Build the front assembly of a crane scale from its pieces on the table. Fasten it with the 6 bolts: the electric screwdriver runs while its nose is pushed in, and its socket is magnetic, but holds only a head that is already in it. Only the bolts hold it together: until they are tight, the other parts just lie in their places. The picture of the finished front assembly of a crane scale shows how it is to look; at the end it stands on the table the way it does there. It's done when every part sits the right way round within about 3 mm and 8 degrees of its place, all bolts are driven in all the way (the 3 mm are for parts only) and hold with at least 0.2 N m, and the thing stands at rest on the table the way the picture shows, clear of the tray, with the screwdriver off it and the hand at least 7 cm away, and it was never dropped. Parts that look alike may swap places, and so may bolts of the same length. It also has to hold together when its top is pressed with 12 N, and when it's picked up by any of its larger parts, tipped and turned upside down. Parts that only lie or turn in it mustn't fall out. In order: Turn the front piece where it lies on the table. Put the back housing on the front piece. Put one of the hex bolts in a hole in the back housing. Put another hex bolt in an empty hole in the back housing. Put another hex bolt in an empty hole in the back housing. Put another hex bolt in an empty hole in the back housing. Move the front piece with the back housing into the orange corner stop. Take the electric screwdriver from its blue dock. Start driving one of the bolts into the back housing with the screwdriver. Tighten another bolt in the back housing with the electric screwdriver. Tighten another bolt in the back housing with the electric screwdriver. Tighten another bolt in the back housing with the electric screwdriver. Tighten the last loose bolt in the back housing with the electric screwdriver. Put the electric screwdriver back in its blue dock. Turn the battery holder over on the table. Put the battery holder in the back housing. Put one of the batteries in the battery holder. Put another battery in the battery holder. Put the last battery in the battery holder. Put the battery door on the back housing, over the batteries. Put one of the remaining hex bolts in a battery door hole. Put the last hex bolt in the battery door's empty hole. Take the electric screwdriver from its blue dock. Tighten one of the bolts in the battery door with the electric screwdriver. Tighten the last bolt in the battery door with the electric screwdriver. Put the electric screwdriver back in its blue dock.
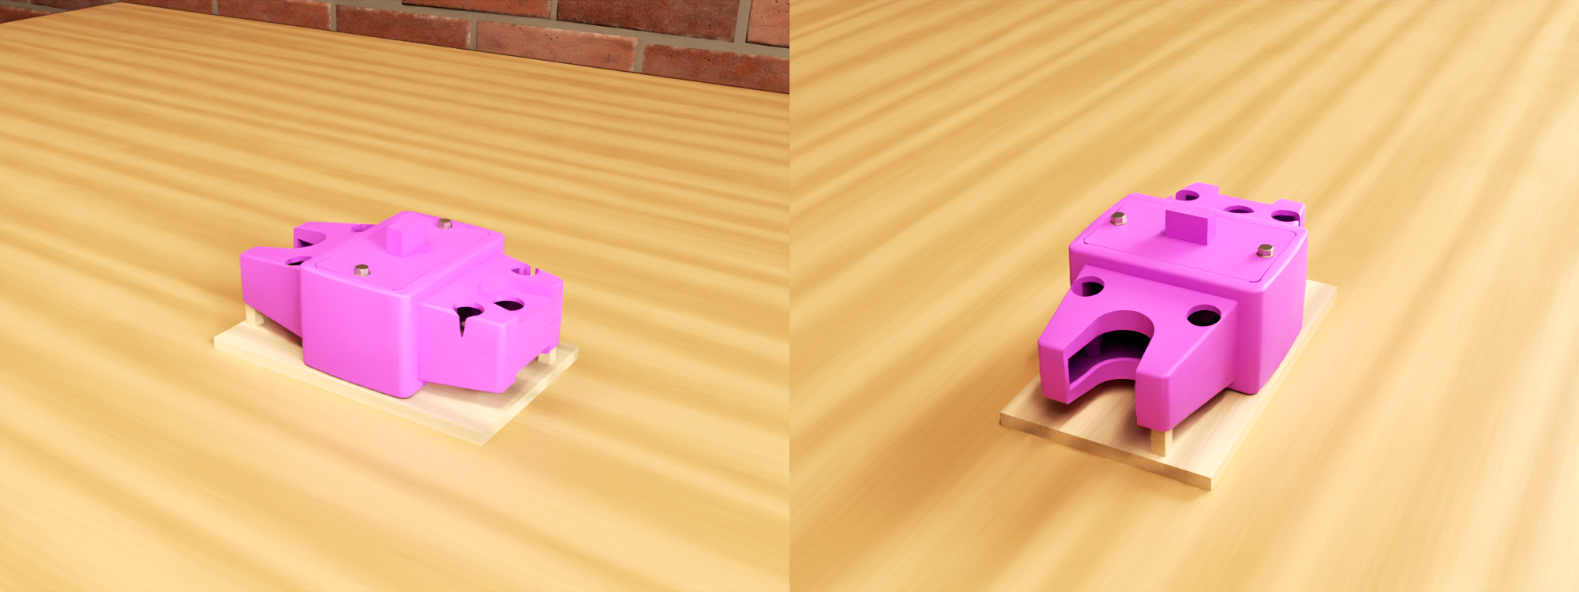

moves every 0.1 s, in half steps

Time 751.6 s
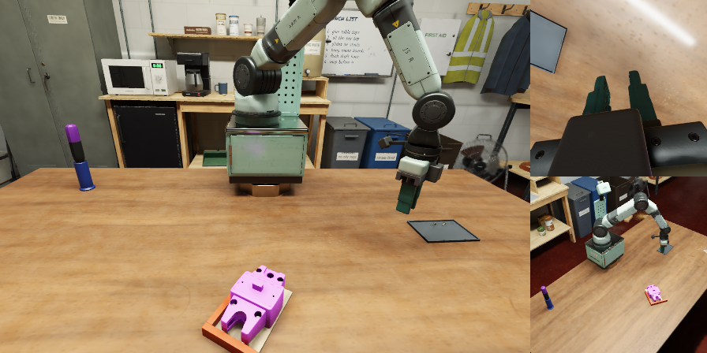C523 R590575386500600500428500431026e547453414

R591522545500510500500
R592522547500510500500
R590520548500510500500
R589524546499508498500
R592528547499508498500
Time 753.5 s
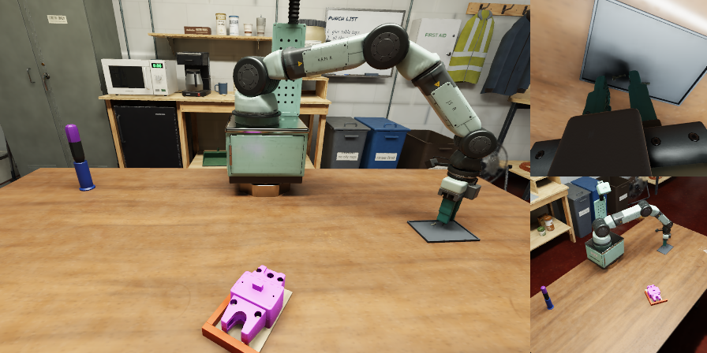C523 R636597411500600500417500444026e578486431

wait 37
R500500500500500500497
R501502497500500500507
R503506495
R504508492500498500500
R504506492
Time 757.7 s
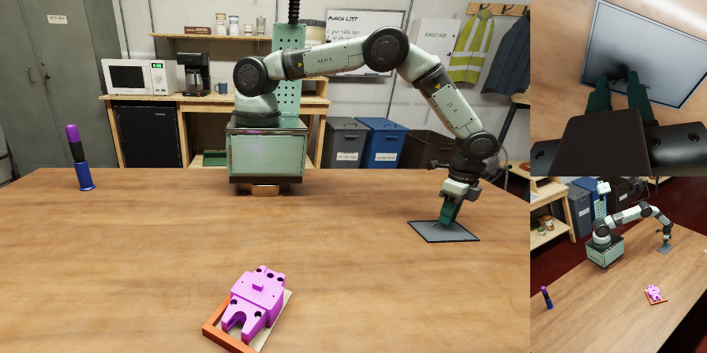C523 R637598410500600500418500443023e578487431

R504506492499498498500
R504506492499498498500
R503508495500498500500
R501510497
R502510499
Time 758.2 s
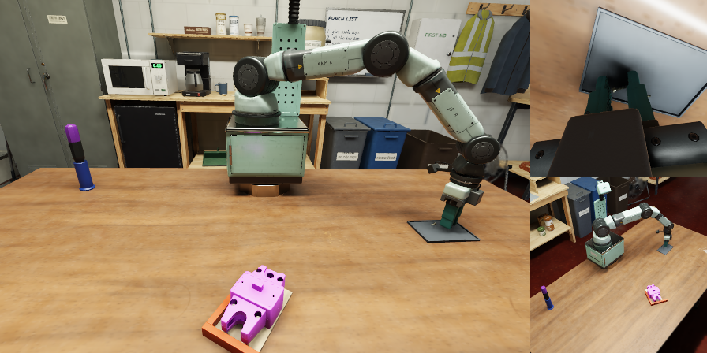C523 R638601408500600500419500442023e579490430

R500506500
R500504500
R499504498
R499506498
R500500500
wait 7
R500500500500500500489
hold
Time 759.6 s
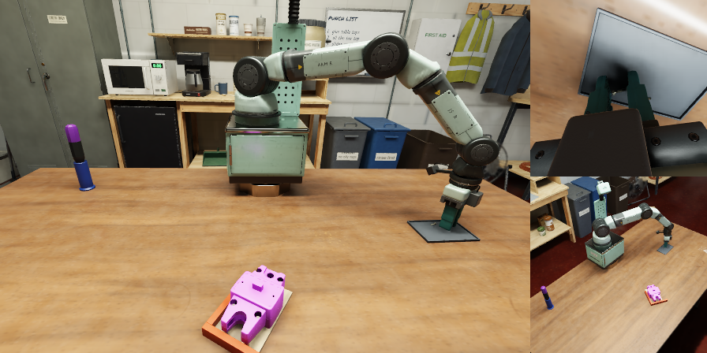C523 R638602408500600500419500442023e579491430

hold
hold
hold
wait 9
R499498498
R500492494
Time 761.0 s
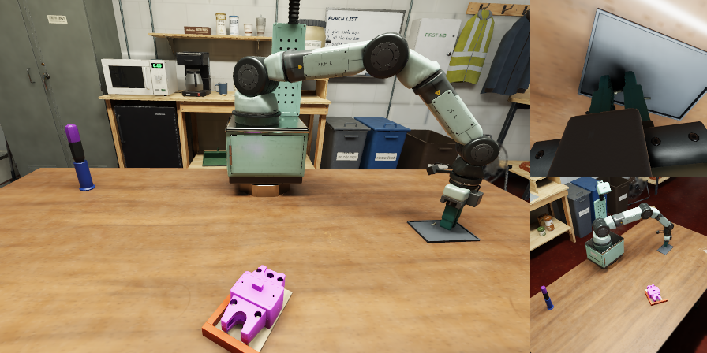C523 R637601408500600500419500442016e579491430

R501486489
R501488483
R501494477
R500506481
R502512487
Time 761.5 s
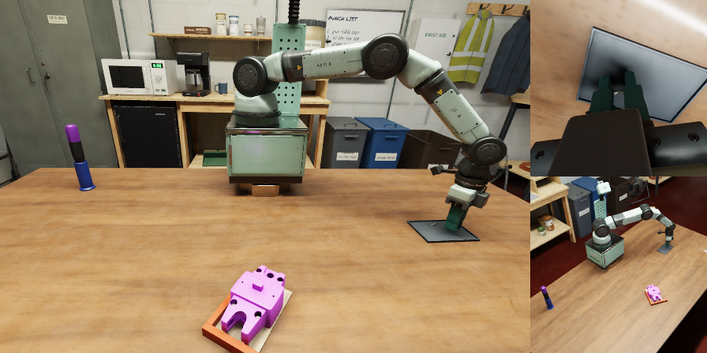C523 R638600404500600500419500442016e578491428

R502510493
hold
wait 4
R500502500
R500504500
R500506500
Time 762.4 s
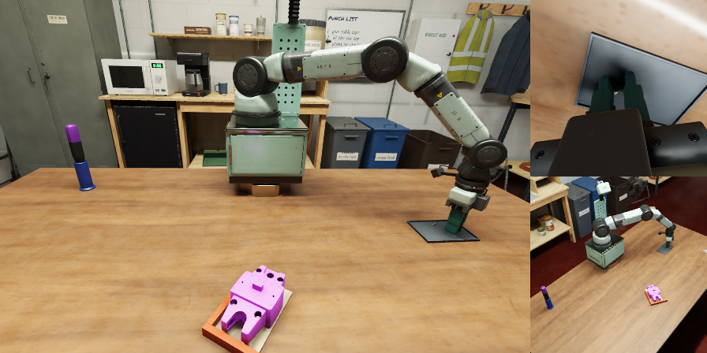C523 R638601403500600500419500442016e578493427

R500506500
R500500500
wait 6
R500500500500500500515
R500500500500500500507
hold
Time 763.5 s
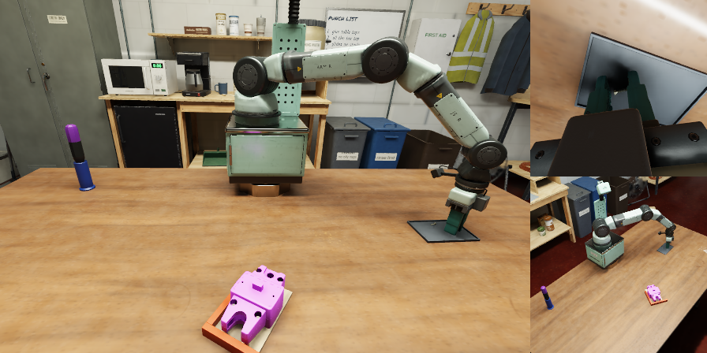C523 R638602403500600500419500442030e578493427

hold
hold
hold
R500496500
R498486501
R498480501502510499503
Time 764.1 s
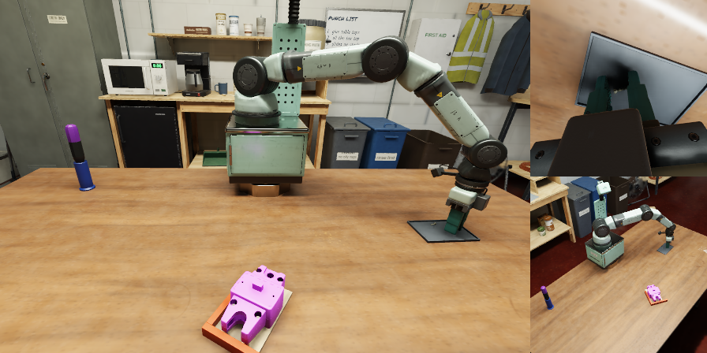C523 R638600403500600500419500442023e578492427

R499486503502538499500
R499496504500560500500
R500498506500570500500
R499498504500572500500
R499498504500572500500
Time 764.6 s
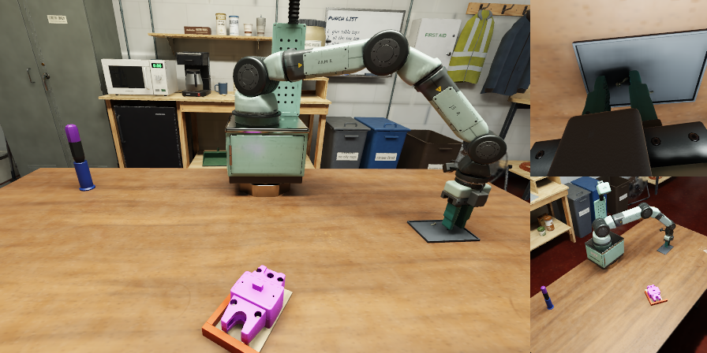C523 R638598404501600501401501488026e579490431

R500498506500572500500
R501498504500570500500
R501498504500572500500
R502498506500570500500
R500498506500570500500
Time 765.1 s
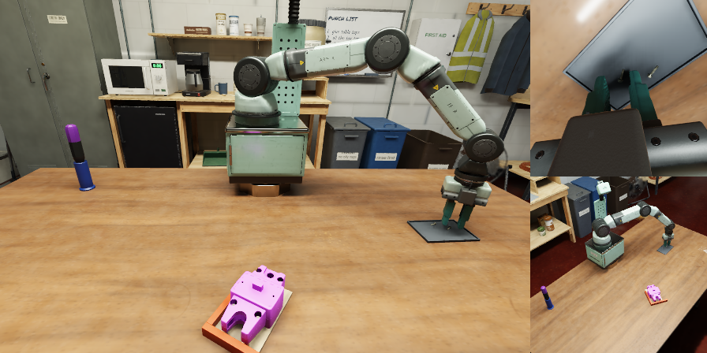C523 R638598405501600501411500546026e581489436

R500498506500572500500
R499500503500560500500
R501500502500534500500
hold
hold
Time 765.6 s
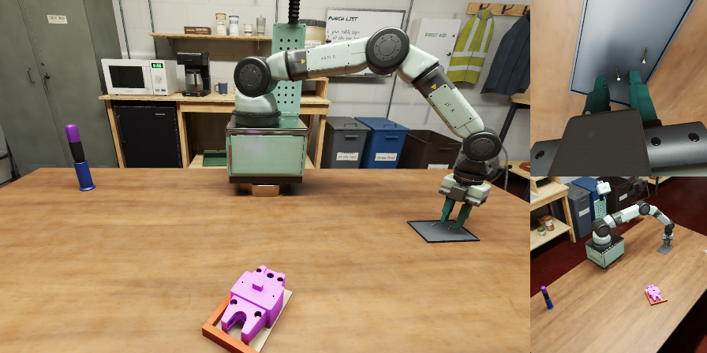C523 R638598406501600500442500582026e582489439

hold
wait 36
R501502502500500500485
R503504503
R506506504
R506506506
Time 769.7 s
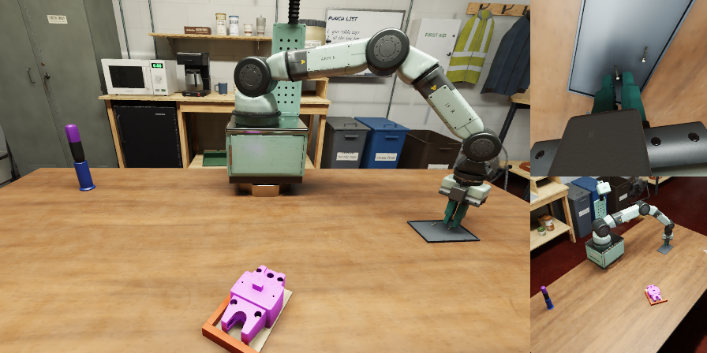C523 R638598407501600500442500581011e583490440

R506506506
R506506504
R503506503
R503508501
R503508501
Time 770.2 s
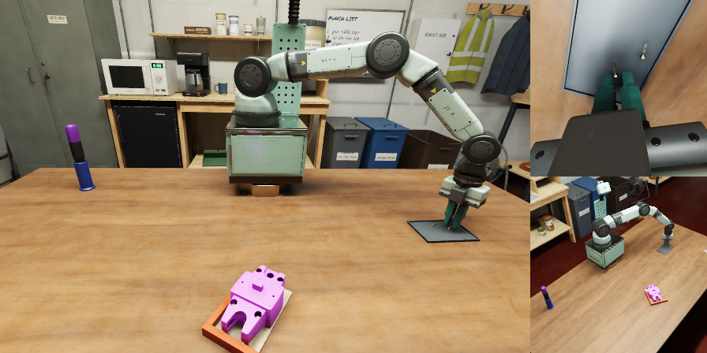C523 R640600408501600500442500581011e583492440

R500508500
R500506500
R500506500
R501504502
R500500500
hold
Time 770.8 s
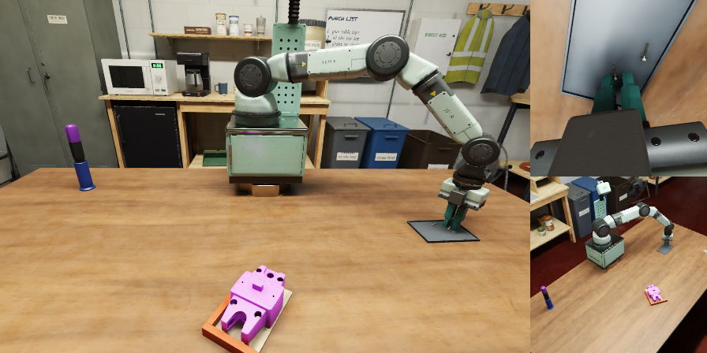C523 R640602408501600500442500581011e584493440

hold
hold
hold
hold
hold
hold
hold
R502500499
R504500499
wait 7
R500500500500498500489
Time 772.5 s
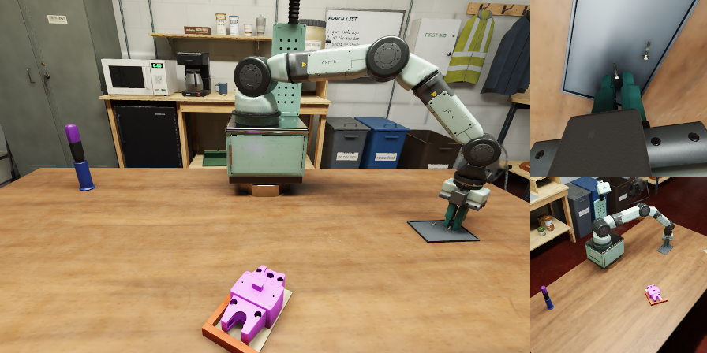C523 R640602408501600500442500581011e584494440

hold
hold
hold
hold
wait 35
R498496501
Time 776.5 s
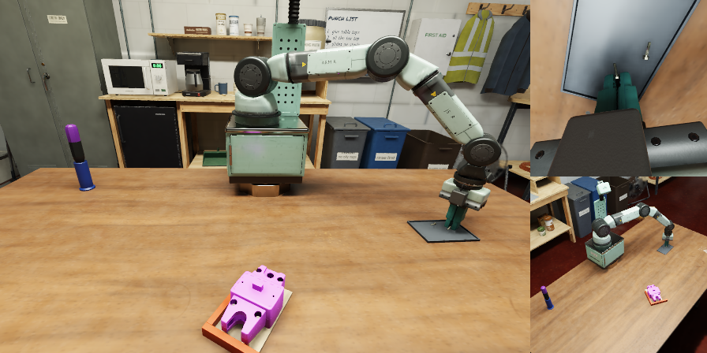C523 R640602408501600500441500581006e584494440

R484478495500502500500
R468458487501502497500
R448450471506502494500
R433456463509504489500
R418464458510506486500
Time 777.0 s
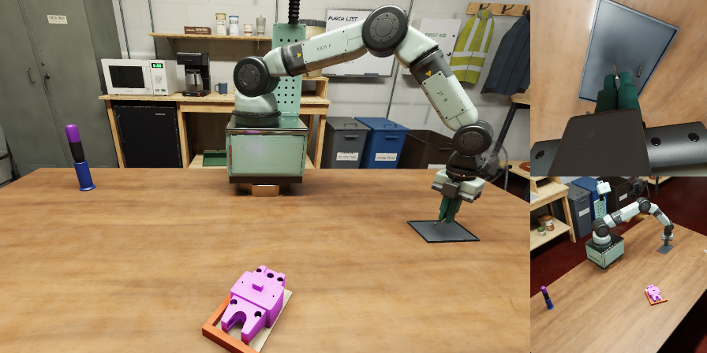C523 R628591402507600504443501582006e577478434

R413470460511506484500
R408472459513506483500
R411474462515506480500
R415478465515506480500
R412482464514506478500
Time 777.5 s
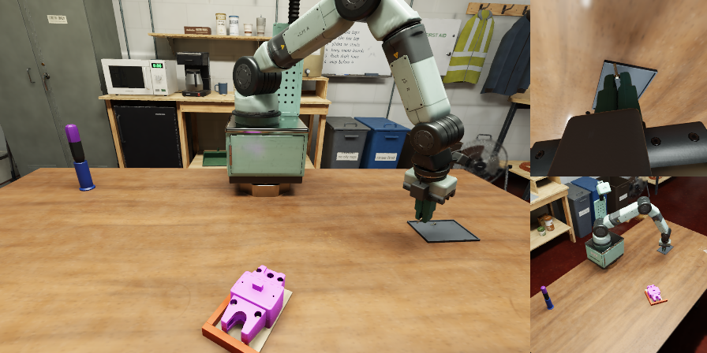C523 R605585391525596515448500585006e555463414

R411482462513506477500
R416482465515508476500
R418484464515508476500
R415486459515508474500
R413486460515508474500
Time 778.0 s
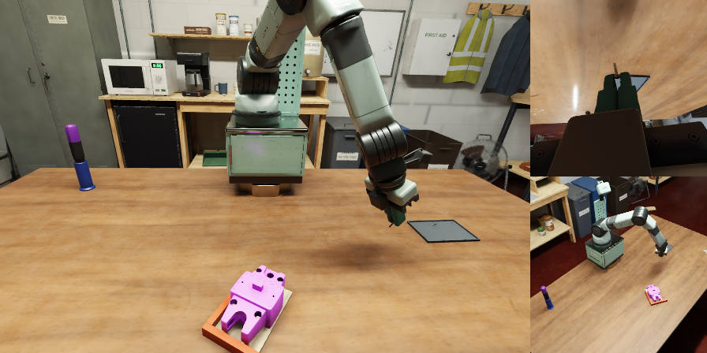C523 R582580381547585523454501589006e522461394

R411488460515508474500
R411490462514508472500
R412490464514508472500
R413490460514508472500
R414492457512508473500e388548493
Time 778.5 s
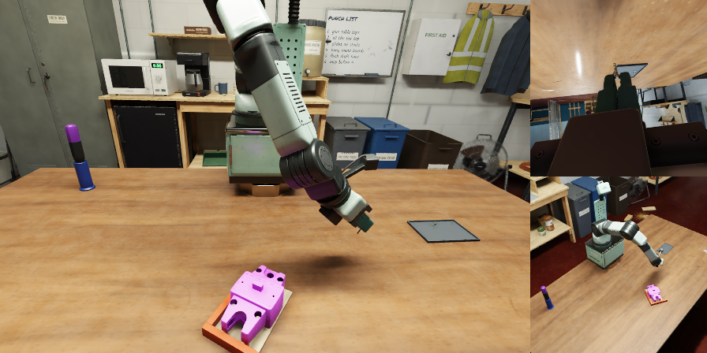C523 R559577371568568529461500592006e488470387

R413492460512508473500
R413492462512508473500
R413492460510508473500
R413494460510508473500
R412496458510506473500
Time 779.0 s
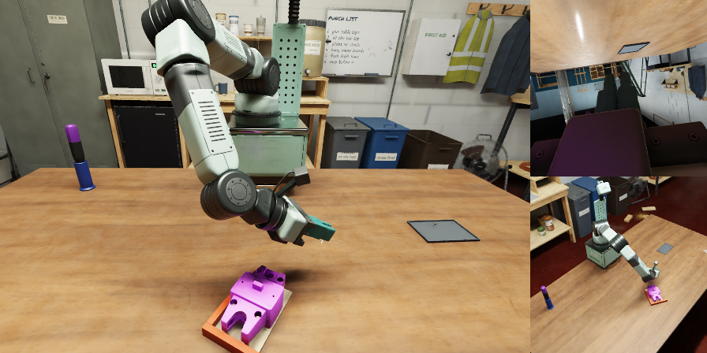C523 R536575360584546529468500595006e465482388

R409498456508506474500
R412498458507506477500
R410498458507508477500
R415500459508506478500
R412504458506506479500
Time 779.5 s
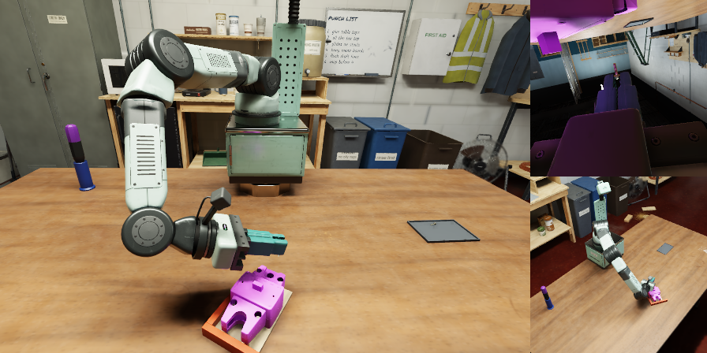C523 R512575349593526526473500596006e453499390

R419508460504504482500
R424512462505504484500
R446520470504504488500
R468526479502502493500
R485524488
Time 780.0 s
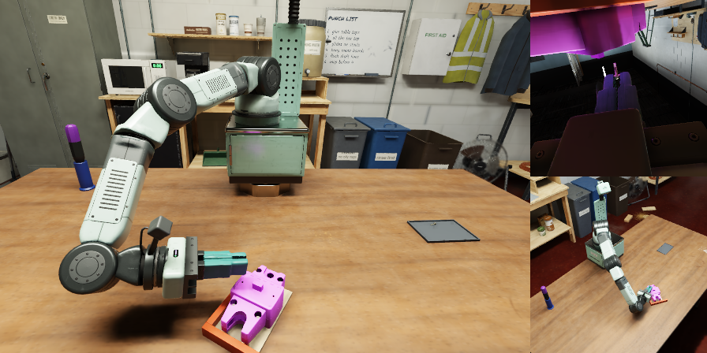C523 R497579341596515524476500597006e452520391

R496518495
R500512500
R500510500
R500504500500502500500
hold
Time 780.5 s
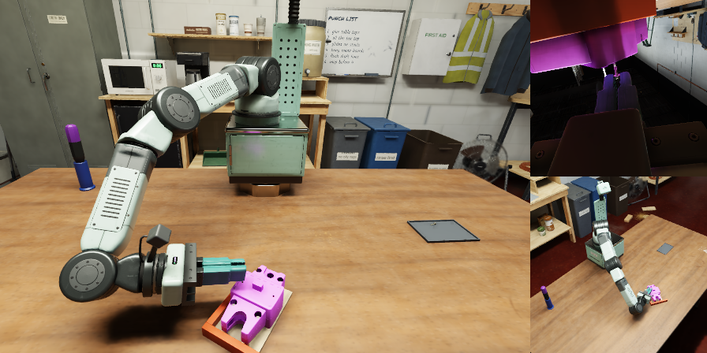C523 R497582341596515524476500597006e454524391

hold
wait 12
R500502500
R501504502
hold
R501504502
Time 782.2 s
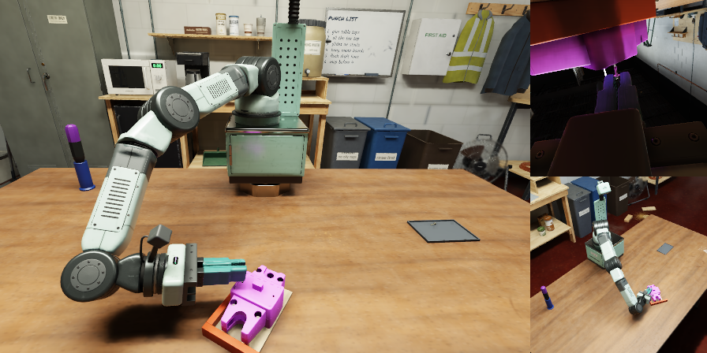C523 R497582341596515523476500597006e453524391

hold
R500502500
R500502500
R500504500
R500504500
